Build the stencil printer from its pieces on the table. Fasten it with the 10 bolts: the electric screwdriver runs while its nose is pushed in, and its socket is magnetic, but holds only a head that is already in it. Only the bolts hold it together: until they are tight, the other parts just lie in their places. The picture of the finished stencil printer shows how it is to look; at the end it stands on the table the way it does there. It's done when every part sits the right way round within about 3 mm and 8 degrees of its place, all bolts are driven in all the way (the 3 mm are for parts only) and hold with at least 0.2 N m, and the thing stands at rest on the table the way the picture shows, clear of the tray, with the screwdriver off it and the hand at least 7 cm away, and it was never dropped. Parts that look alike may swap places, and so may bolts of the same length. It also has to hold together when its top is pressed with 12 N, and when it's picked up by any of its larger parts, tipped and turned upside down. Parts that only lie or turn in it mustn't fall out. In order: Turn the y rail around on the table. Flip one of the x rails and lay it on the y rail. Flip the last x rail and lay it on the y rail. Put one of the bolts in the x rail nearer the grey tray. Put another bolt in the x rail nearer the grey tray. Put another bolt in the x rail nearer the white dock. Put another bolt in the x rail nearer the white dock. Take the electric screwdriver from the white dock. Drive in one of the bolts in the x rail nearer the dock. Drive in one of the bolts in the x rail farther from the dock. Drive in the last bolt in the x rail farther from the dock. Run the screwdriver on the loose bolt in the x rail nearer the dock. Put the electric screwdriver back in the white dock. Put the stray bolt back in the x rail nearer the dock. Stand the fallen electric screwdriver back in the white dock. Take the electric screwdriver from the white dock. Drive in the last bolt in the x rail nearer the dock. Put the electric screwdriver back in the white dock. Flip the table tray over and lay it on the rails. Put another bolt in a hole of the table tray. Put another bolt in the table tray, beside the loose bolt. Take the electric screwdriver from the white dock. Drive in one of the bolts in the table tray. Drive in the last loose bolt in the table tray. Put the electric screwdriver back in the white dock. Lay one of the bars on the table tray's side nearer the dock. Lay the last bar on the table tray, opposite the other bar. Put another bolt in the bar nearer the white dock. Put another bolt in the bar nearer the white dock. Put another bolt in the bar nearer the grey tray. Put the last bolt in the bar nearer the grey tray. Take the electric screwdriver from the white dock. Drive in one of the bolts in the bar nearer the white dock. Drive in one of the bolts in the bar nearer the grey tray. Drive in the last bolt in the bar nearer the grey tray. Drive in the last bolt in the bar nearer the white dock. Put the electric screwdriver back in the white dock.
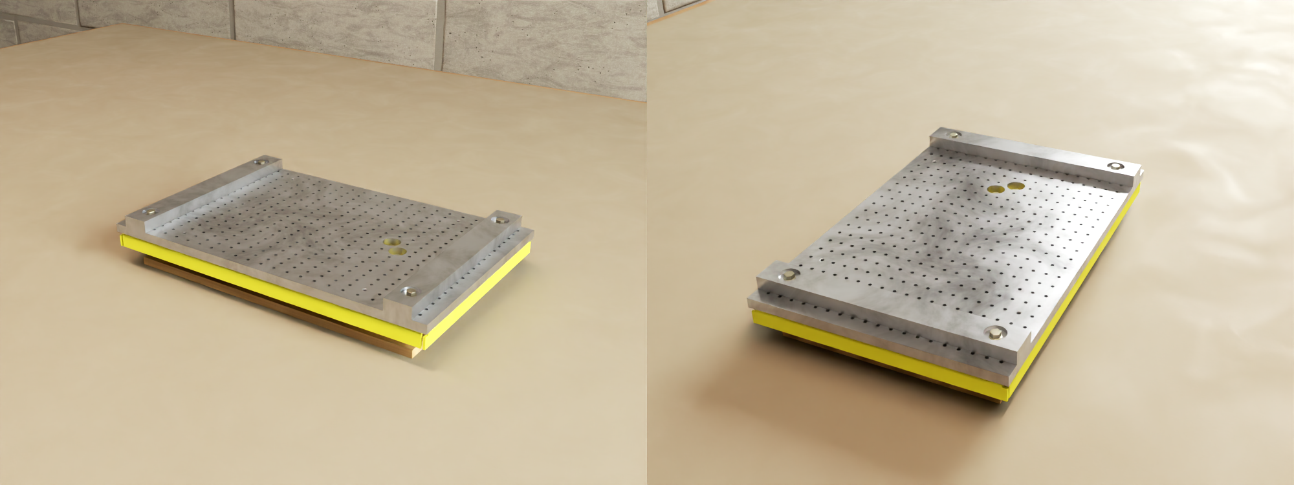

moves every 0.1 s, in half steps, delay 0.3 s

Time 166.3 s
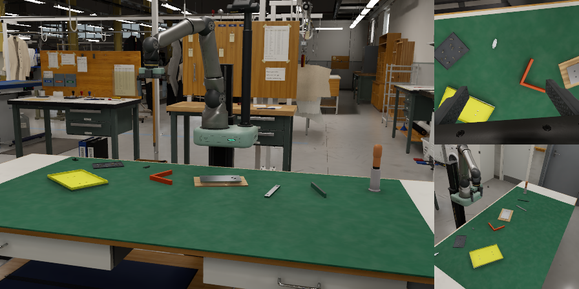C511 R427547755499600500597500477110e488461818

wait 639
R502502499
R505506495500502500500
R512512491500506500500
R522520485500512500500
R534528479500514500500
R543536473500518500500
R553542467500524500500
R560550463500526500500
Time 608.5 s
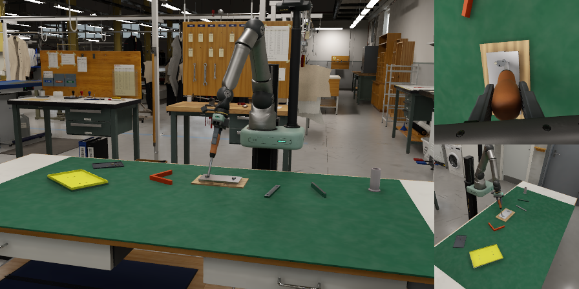C511 R502598724480593469520535592034e547467779

hold
R504496501500500500500
R503490503
R503488503e517494506
R501490502e513496505
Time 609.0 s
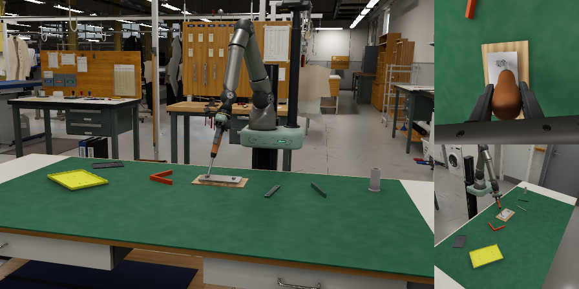C511 R503599727476590463518541589034e536466788

R500492502498500501500e509496504
hold
R500498500500500500500
hold
hold
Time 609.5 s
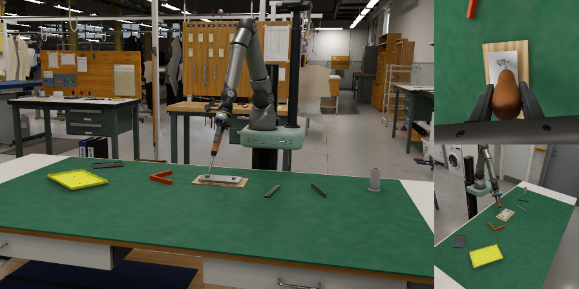C511 R504596727476589462518542589034e540465789

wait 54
R500496500
R500492498
R499488494
R496484489505500497500
R495480486507500496500
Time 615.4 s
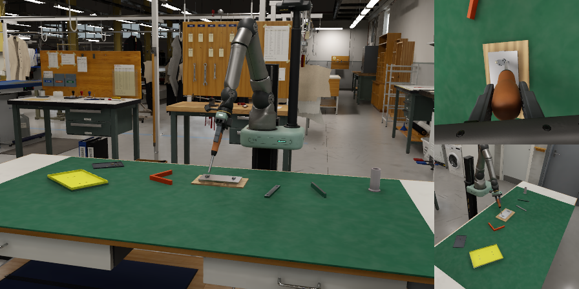C511 R504596727476590462518542589034e540465789

R493478476510500492500
R485476466517500488500
R480478452524500485500
R477482447528500484500
R477488447528500484500
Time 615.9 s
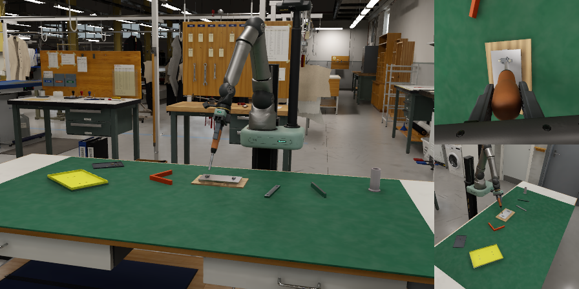C511 R503592724480592467519536591034e550465783

R478490452526500486500
R482492461519500488500
R488496474512500493500
R495498486507500496500
R499498494
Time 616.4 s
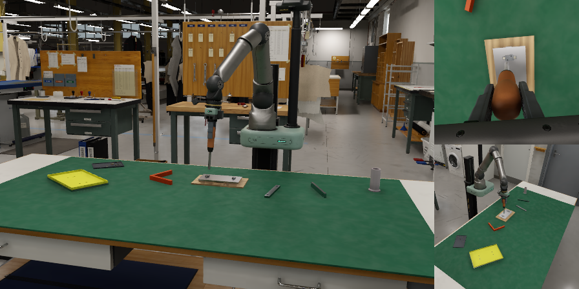C511 R497588710495600493523508597034e552474764

hold
hold
hold
hold
hold
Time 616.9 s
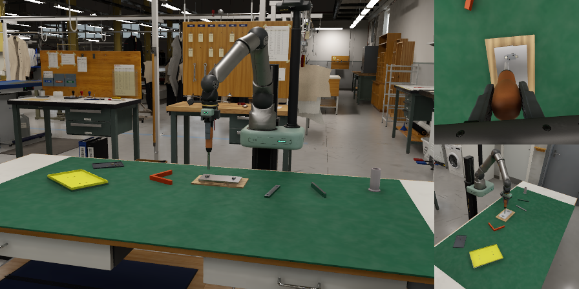C511 R496587706499600499523501597034e550478759

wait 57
R498502500
R496506501
R493514503
R493524503
R494524501
R494516501
R496508501
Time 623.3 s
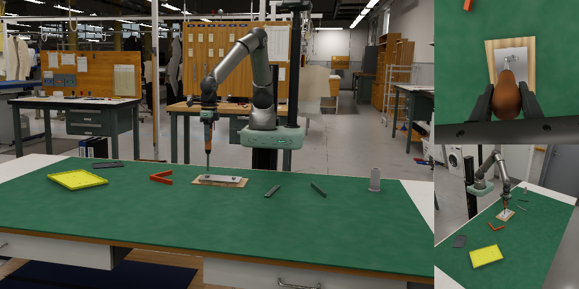C511 R494590706499600499523501597034e549479758

hold
hold
hold
hold
hold
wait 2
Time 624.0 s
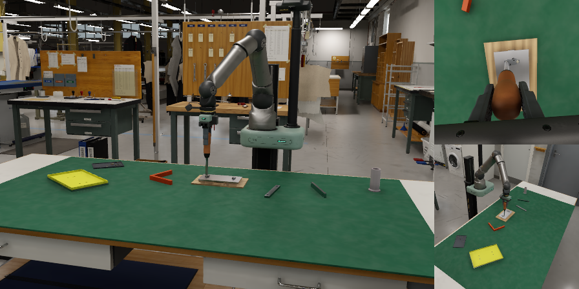C511 R493593706499600499523501597034e547481756

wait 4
R498500500
R498504500
R500504500
R502502499
R502504499
R502504499
hold
hold
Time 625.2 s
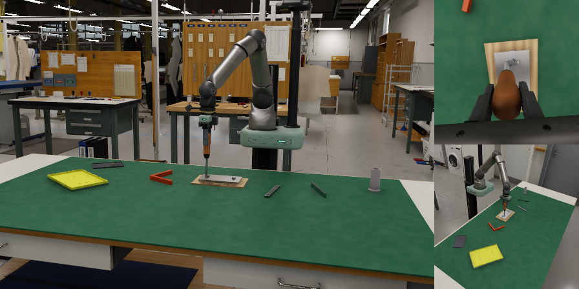C511 R493594706498600499523501597034e547481756

R502506500
hold
R502506500
hold
R502506499
R502506499
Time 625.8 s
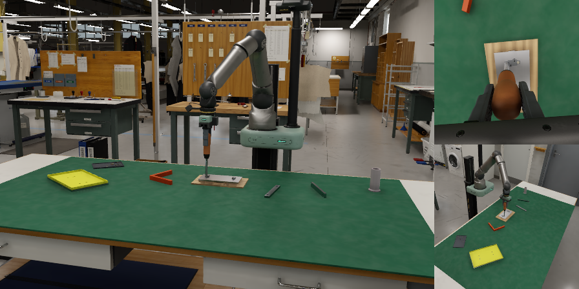C511 R493594706498600499523501597034e547481756

hold
R502506500
R502508500
hold
hold
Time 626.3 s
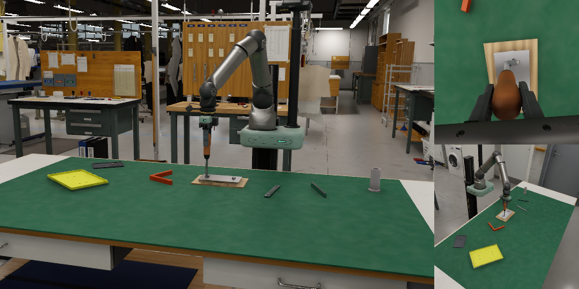C511 R493595706498600500523501597034e547481755

R502508500
R502508499
hold
R500508498
hold
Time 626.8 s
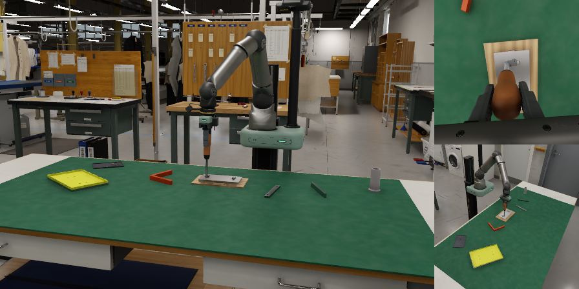C511 R493595706498600499522501597034e547481756

hold
R500508500
R500510500
hold
hold
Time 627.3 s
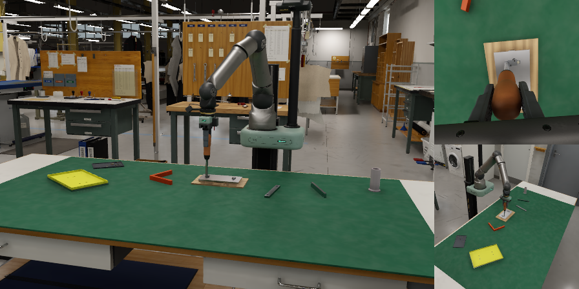C511 R494595706499600500523501597034e547482755

R502508500
hold
R500510500
hold
hold
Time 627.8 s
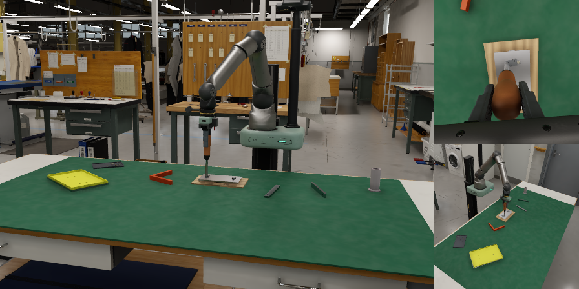C511 R493596706499600499523501597034e547482755

R500510500
hold
R500510500
R500510500
R500510500
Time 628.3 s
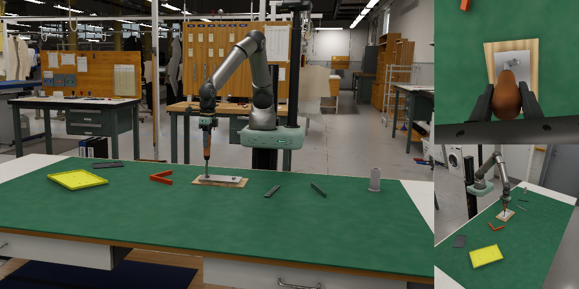C511 R493596706499600499523501597034e546482755

hold
R500512500
hold
hold
R502512500
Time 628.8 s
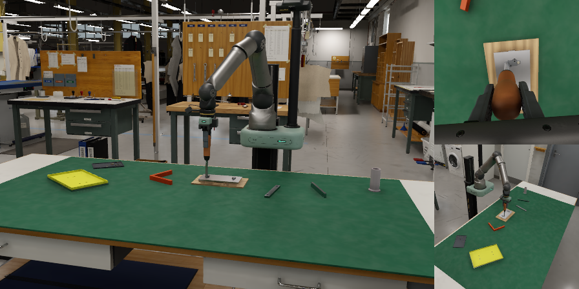C511 R493596706499600500523501597034e546482755

hold
hold
R500512500
R500512500
hold
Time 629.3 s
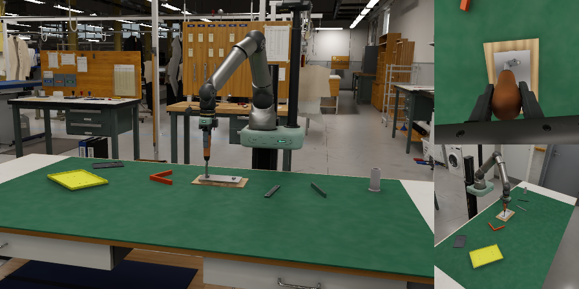C511 R493596706499600499523501597034e546482755

hold
hold
hold
hold
R502510500500502500500
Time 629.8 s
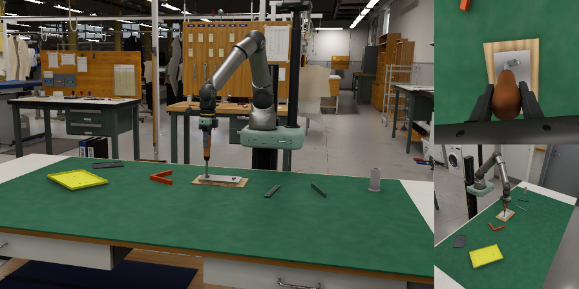C511 R493597706499600499523501597034e546482755

hold
hold
hold
hold
hold
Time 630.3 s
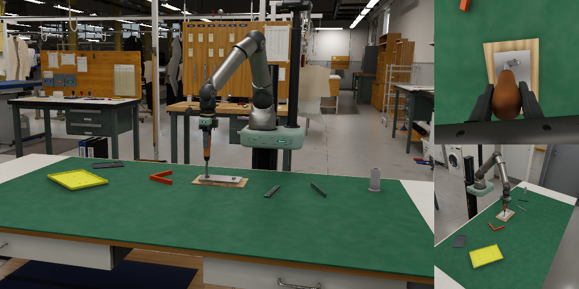C511 R493597706499600499523501597034e546482755

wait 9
R500510500
R500506500
R500502498
R504500499501500502500
R509500496504500507500
R514502491507500512500
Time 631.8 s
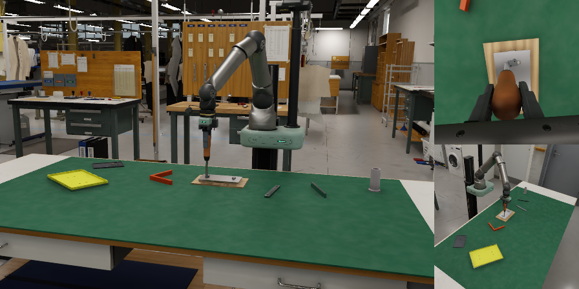C511 R493597706499600500523501597034e546482755

R517504488509500514500
R517504488509500514500
R517504488509500514500
R519506488511500515500
R519506488510500517500
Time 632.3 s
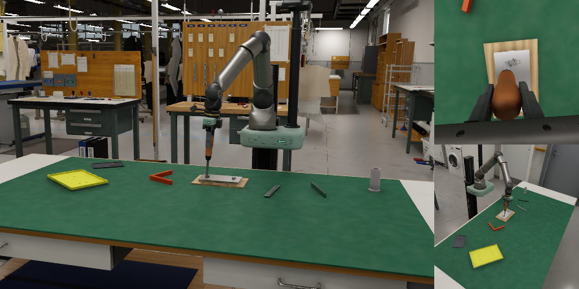C511 R496596704490599505523497597034e553483752

R519508488511500515500
R519508488511500515500
R519510488511500515500
R519510490509500514500
R514508491508500510500
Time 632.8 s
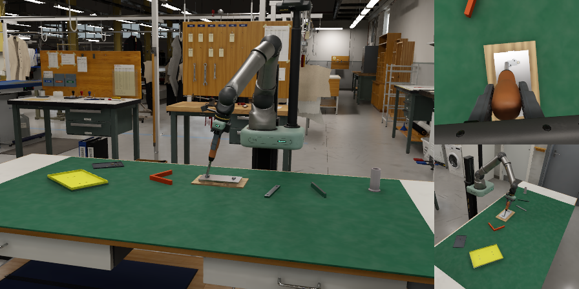C511 R502597700475596516524491597034e565488746

R510506494504500507500
R505504497503500503500
R502500500
R500494500
R502488499
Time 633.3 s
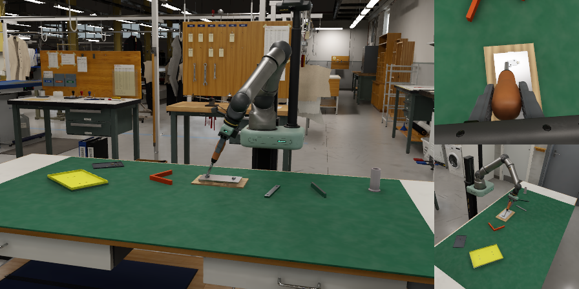C511 R506599698463590523526486596034e575494742

R502486499
R500490498
R500494500
hold
hold
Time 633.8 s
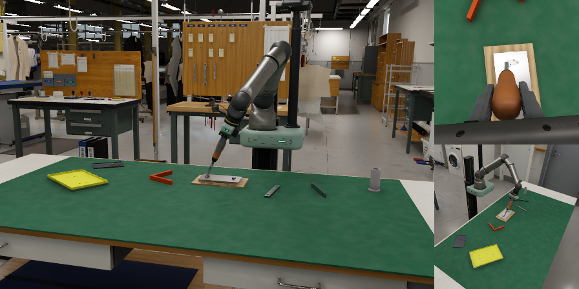C511 R506597697463590524526485595034e575493742

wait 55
R500494500
R502488500
R506480501497500497500
R512474503494500492500
R518474502493500488500e492472525
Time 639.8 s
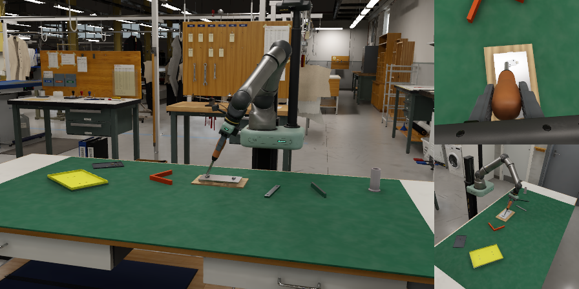C511 R506596697463590524526485595034e575493742

R527476500490500483500
R533480501486500480500
R536484502485500478500
R539488501485500476500
R537488500485500478500
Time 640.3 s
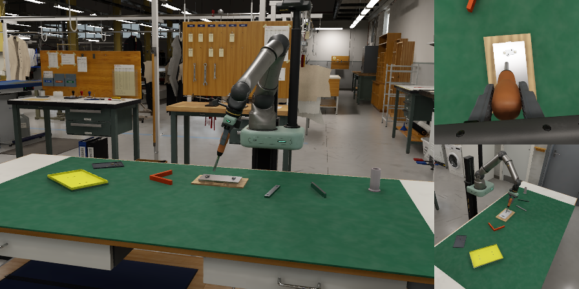C511 R512590698473595516524490596034e573486749

R533490501486500480500
R528494503490500483500
R520496501493500488500
R514496501494500490500
hold
